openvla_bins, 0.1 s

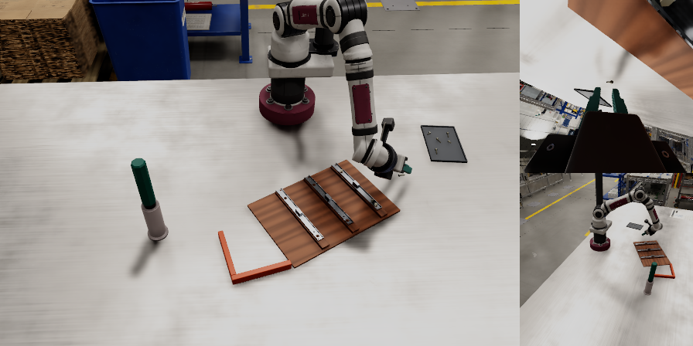R 365 -11 1121, 57 15 81, -78 -22 59, 21. Camera 1591, 0 -70 -72

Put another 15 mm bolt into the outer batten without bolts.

128 128 129 138 143 143 68
